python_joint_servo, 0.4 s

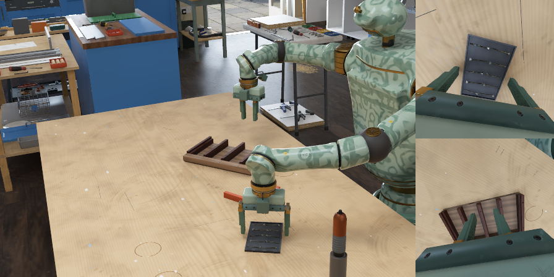R joints 99 68 -81 115 129 -117 47, 470 -330 902, 0 0 -100, -63 78 0, 38. L joints 89 22 -78 46 108 -104 -64, 671 245 786, 0 0 -100, -87 49 0, 110. Torso joints 215. Base. Camera 1199 1435 1598, -28 -88 -38, -94 32 -6
right.servo_j([1.726, 1.181, -1.409, 2.000, 2.255, -2.035, 0.817])
right.gripper.move(0.038)
left.servo_j([1.562, 0.387, -1.360, 0.809, 1.892, -1.808, -1.110])
left.gripper.move(0.110)
torso.move(0.215)
base.move(0.000, 0.000, 0.000)

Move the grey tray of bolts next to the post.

left.servo_j([1.544, 0.375, -1.358, 0.785, 1.870, -1.780, -1.135])
